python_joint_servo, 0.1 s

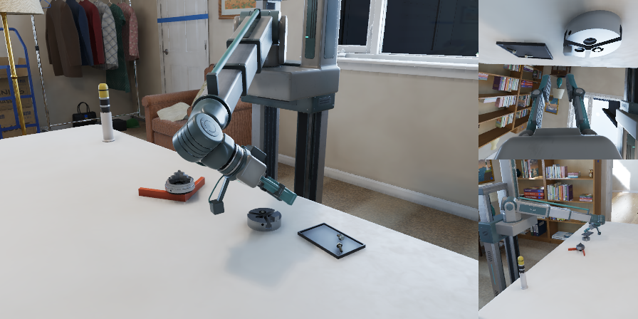R joints -34 75 161 161 44 -104 47, 510 501 79, -72 33 -61, -30 -94 -15, 29. Torso joints 688. Base. Camera 1104 983 405, -66 -68 -31, -72 69 0
arm.servo_j([-0.602, 1.313, 0.161, 0.161, 0.771, -1.809, 0.829])
arm.gripper.move(0.029)
torso.move(0.688)
base.move(0.000, 0.000, 0.000)

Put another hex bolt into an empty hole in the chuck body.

arm.servo_j([-0.666, 1.346, 0.162, 0.162, 0.637, -1.751, 0.741])
